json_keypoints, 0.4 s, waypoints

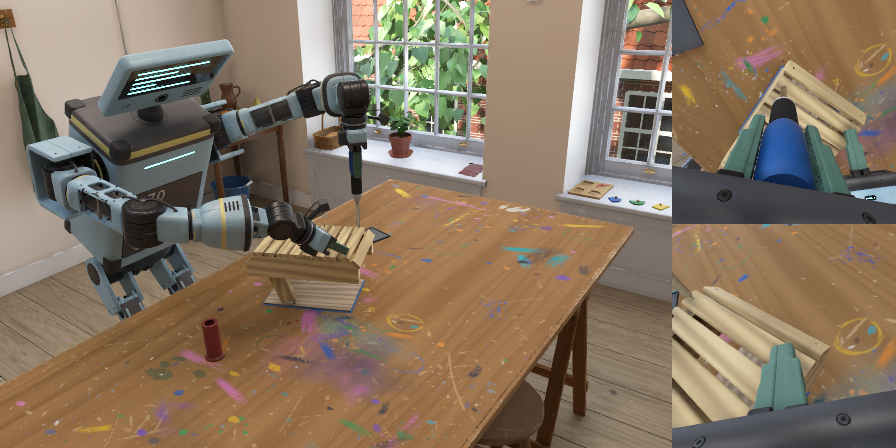R 653 133 187, 28 75 -60, 93 -36 0, 0. L 591 284 345, 0 -1 -100, 71 -70 1, 36. Base. Camera 1536 -931 868, -59 70 -40, 78 63 -6
{"right": {"points": [619.0, 43.2, 259.4, 643.8, 136.5, 187.4, 662.5, 129.4, 187.4]}, "left": {"points": [590.4, 284.5, 465.4, 611.0, 264.1, 345.6, 570.8, 303.5, 345.2]}, "base": [0.0, 0.0, 0.000]}

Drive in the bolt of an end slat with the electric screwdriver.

{"right": {"points": [619.7, 43.9, 257.1, 644.2, 136.8, 184.5, 663.1, 129.6, 184.5]}, "left": {"points": [592.1, 285.8, 460.2, 608.9, 269.3, 340.3, 576.0, 301.8, 340.2]}, "base": [0.0, -0.2, 0.000]}
